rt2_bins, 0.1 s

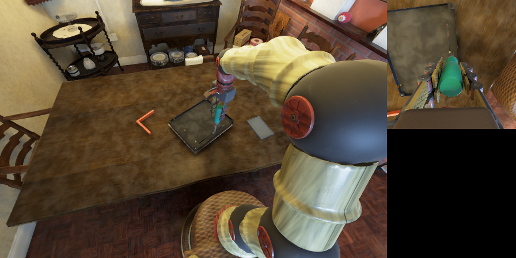R 499 -53 958, 1 -1 -100, -92 -40 -1, 33. Base. Camera 46 175 1536, 56 -13 -82, -22 -97 0

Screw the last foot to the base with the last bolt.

0 129 128 129 128 128 128 255 128 128 128
